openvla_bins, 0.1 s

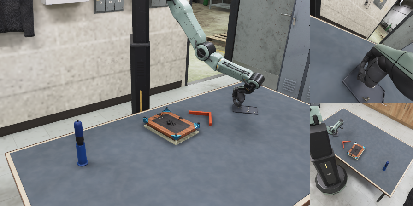R 502 11 1833, -7 86 51, -11 -52 85, 0, tips 23 47 128, 25 63 131, 8 52 82, -14 50 73. Base. Camera 836, 1 -90 -44

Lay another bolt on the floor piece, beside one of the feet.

123 127 125 128 140 134 0 128 128 128 128 128 128 128 128 128 128 128 128 128 128 128
